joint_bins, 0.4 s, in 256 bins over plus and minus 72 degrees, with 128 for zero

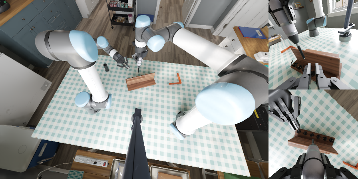R joints 39 11 87 98 90 0, 421 43 289, 1 1 -100, 63 -78 0, 35. L joints -8 15 112 67 42 9, 436 155 174, -47 -81 -35, -79 56 -25, 10. Camera -100 9 842, 42 6 -91, 15 -99 0

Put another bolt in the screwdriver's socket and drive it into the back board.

125 129 143 145 128 140 79 113 121 126 133 149 83 39
